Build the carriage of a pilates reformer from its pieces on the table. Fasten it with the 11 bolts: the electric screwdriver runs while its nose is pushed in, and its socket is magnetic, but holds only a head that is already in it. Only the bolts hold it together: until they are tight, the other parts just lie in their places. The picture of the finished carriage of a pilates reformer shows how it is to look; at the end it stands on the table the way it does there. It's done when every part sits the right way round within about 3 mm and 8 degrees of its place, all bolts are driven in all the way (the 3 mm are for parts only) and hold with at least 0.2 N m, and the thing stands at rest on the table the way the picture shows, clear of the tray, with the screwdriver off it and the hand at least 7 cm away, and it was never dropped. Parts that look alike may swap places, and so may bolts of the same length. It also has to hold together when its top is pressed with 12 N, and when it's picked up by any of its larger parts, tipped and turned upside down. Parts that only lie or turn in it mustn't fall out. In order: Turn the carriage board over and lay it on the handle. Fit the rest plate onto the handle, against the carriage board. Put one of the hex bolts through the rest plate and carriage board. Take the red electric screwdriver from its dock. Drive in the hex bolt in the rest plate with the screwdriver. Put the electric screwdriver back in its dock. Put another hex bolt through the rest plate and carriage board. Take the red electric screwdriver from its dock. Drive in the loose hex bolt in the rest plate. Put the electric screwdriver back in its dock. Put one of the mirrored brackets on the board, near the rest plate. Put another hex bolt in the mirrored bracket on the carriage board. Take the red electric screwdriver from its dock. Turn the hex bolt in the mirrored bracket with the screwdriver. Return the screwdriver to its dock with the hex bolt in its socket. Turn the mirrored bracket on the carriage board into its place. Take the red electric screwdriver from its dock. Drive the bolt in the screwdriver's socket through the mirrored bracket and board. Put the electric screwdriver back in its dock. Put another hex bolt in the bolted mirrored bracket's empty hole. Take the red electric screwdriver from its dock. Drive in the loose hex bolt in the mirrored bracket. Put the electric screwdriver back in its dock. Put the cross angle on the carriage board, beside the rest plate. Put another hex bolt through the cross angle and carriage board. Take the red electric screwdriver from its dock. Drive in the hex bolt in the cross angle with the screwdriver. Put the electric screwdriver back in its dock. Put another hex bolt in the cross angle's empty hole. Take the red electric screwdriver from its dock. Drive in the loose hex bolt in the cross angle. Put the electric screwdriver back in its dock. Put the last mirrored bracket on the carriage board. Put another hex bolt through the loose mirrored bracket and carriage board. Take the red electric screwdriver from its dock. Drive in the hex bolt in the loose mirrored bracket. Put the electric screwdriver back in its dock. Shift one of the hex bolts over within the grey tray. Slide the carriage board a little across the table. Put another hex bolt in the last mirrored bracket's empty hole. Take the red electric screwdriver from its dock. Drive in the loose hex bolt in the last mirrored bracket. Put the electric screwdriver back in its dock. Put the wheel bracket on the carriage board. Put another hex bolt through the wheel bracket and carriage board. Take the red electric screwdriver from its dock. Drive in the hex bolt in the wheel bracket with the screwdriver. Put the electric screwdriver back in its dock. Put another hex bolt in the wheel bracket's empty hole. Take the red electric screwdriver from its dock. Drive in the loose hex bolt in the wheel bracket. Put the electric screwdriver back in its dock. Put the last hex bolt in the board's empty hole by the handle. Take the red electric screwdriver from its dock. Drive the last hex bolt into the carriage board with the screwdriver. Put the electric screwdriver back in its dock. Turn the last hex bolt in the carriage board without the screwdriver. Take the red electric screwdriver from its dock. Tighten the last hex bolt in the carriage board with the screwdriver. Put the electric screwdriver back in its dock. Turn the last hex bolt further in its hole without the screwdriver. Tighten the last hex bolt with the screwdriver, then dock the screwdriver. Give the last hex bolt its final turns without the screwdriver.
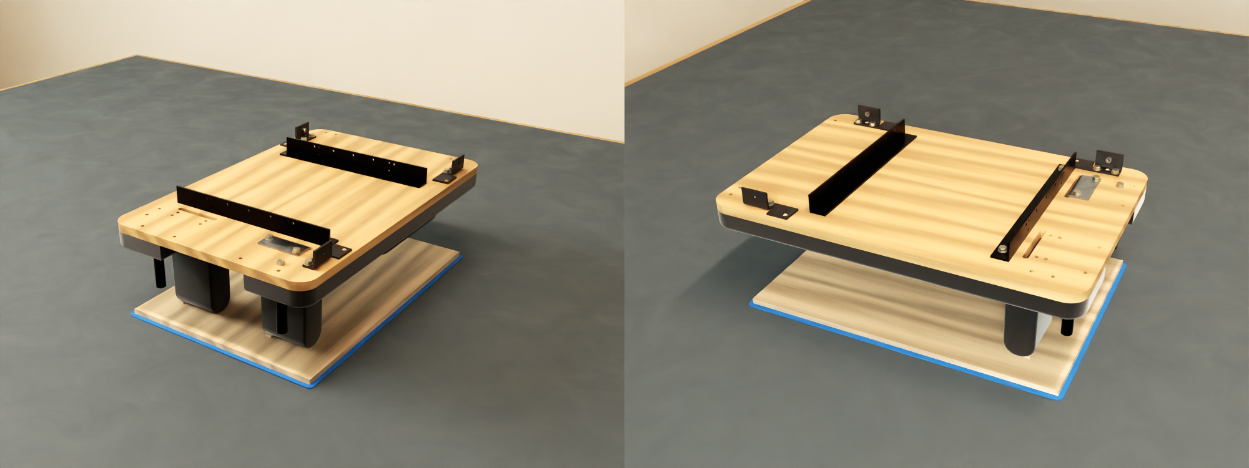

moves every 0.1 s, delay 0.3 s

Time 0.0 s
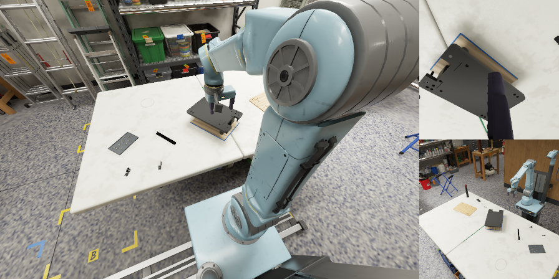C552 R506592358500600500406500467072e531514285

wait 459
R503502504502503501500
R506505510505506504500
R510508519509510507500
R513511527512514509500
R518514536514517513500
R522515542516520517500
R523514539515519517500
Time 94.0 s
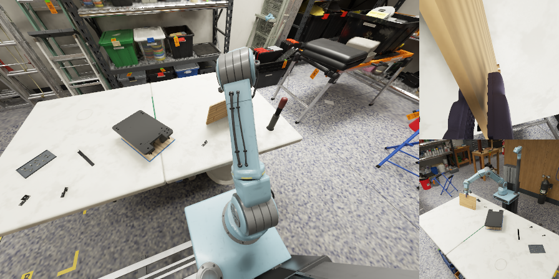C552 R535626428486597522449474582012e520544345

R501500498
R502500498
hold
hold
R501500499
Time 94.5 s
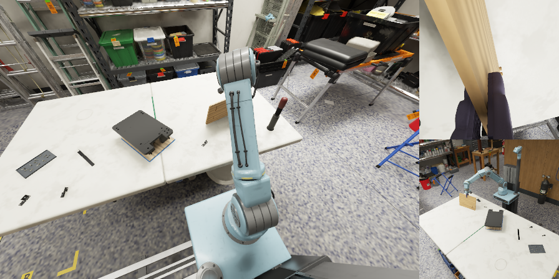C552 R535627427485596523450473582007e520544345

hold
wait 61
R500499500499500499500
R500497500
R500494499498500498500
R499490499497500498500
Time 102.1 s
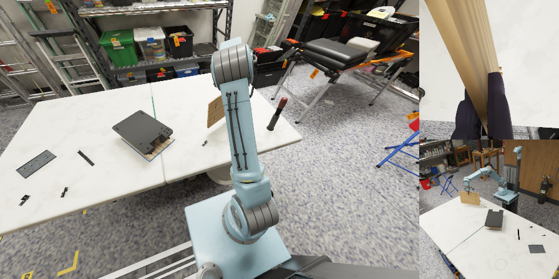C552 R528612419494600505427493568007e517541340

R475478481499474498500
R473480480500473499500
R472481480500472500500
R474483482500472500500
R475486482500472500500
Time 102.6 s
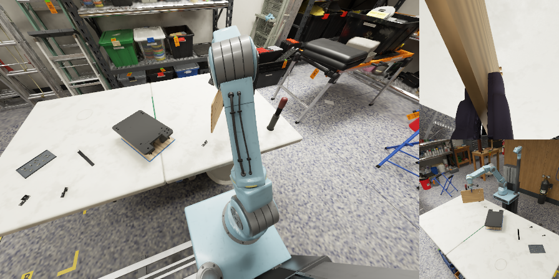C552 R515600409500600500404500526007e515534331

R475489481500473500500
R476492481500473500500
R479496482500474500500
R480498483500476500500
R481499484500478500500
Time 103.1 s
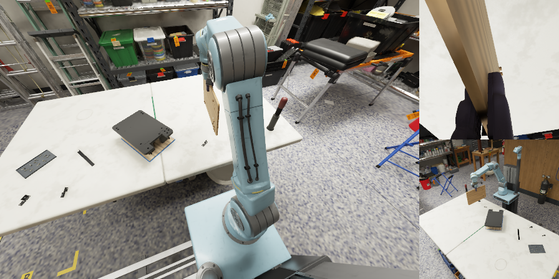C552 R501593399500600500404500473007e514528321

R482499485500479500500
R484500487499481500500
R486499489500484500500
R488499492500488500500
R492499494500491500500
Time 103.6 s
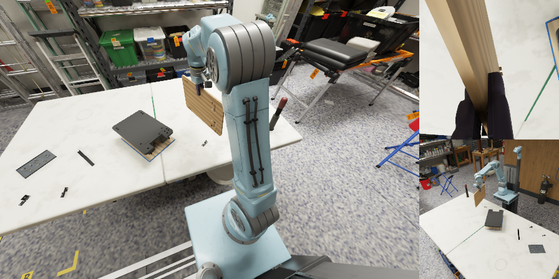C552 R490593390501600500425500434007e514525315

R495500496500494500500
R497499497500496500500
hold
hold
hold
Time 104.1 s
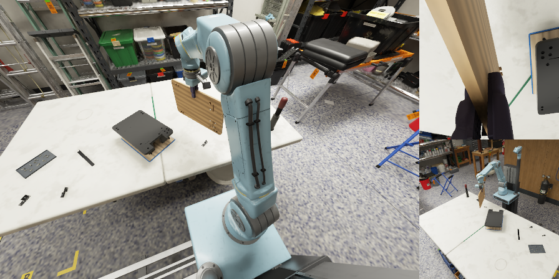C552 R486593387501600500439501421007e514524313

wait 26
B500501500
B500507500
B500517500
B500529500
B501539500
B501548499
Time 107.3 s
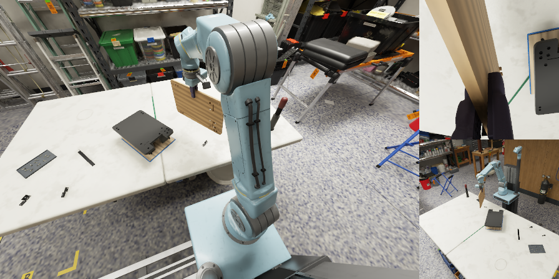C552 R485593387501600500439500420007e514524313

B500555499
B501560499
B501562500
B500563500
B501562499
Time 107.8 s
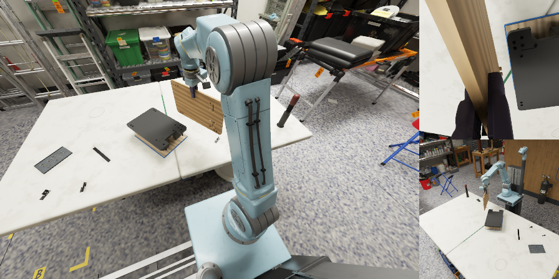C552 R485593387501600500439500420007e514524313

B501558499
B500552499
B500544500
B500535500
B500524500
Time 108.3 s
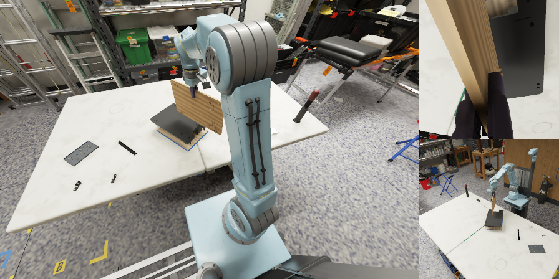C552 R485593387501600500439501420007e515524313

B500514500
hold
hold
hold
hold
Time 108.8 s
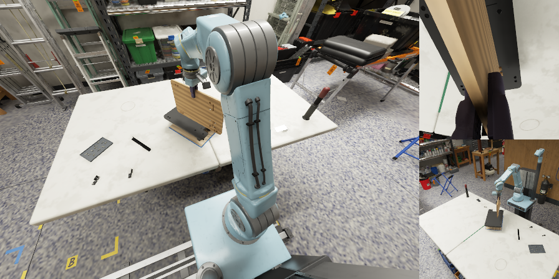C552 R485593387501600500439501420007e514524313

hold
hold
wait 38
R499499499501499499500
R498499499503499497500
R497499500505500497500
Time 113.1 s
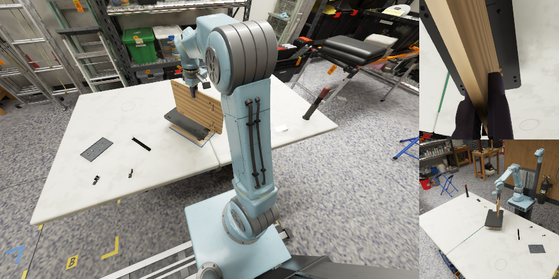C552 R485593387501600500439501420007e514524313

R496500500506500496500
R495500500507500494500
R494501499508500493500
R494502500510500493500
R494503500511500492500
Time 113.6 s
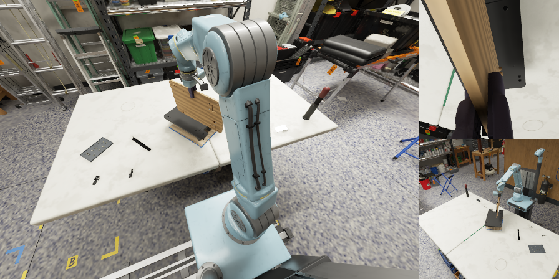C552 R484593387507599508440511421007e513523311

R493506499512500491500
R492508499512500491500
R492509499513500490500
R492511499514500489500
R490514498515500489500
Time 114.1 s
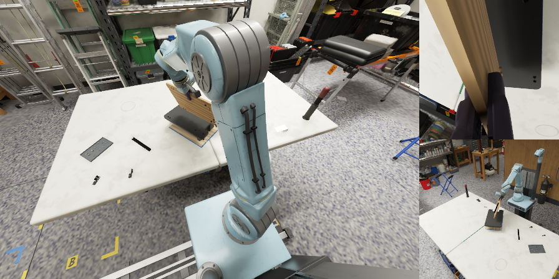C552 R480596387522594528444535425007e509523306

R490516499515500489500
R490517500514500489500
R490519500515500488500
R490521499515500488500
R490523499515500489500
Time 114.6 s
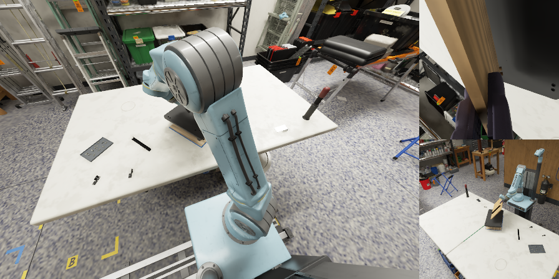C552 R475603386539577551453564439007e499525303

R491524499515500489500
R491524499514500489500
R491525498514500489500
R490524497514500489500
R490523496513500490500
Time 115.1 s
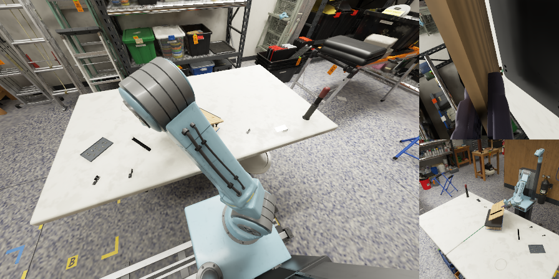C552 R470616386553550569469587460007e480534302

R490521497512500491500
R491520499511500491500
R492518499510500492500
R494517498509500493500
R495515497508500494500
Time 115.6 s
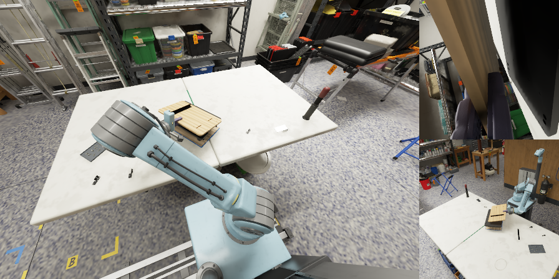C552 R465629385559522577487598483007e459553299

R496511498507500495500
R498507499505500496500
R499505499503500497500
hold
R500500499
